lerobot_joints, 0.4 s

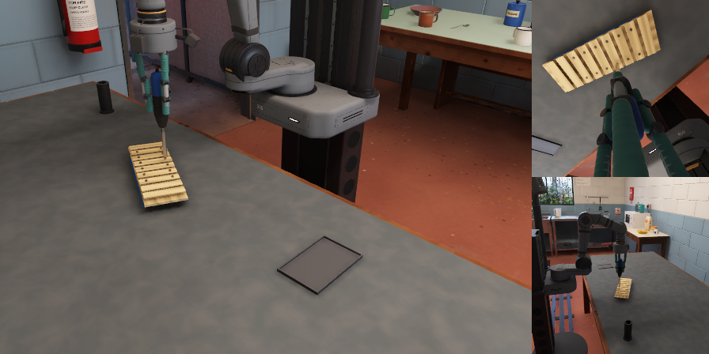R joints 9 -3 -2 115 -22 79 -23, 468 -51 178, 0 0 -100, -10 -99 0, 34. Torso joints 627. Base. Camera 1081 915 612, -62 -61 -49, -71 71 1
{"j1.pos": 9.4, "j2.pos": -3.3, "j3.pos": -2.1, "j4.pos": 115.3, "j5.pos": -22.0, "j6.pos": 78.6, "j7.pos": -22.7, "grip.pos": 27, "t1.pos": 627.2, "forward.pos": 0.0, "left.pos": 0.0, "turn_left.pos": 0.0}

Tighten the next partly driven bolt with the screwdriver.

{"j1.pos": 9.5, "j2.pos": -3.3, "j3.pos": -2.1, "j4.pos": 115.1, "j5.pos": -22.0, "j6.pos": 78.8, "j7.pos": -23.0, "grip.pos": 16, "t1.pos": 627.3, "forward.pos": 0.0, "left.pos": 0.0, "turn_left.pos": 0.0}
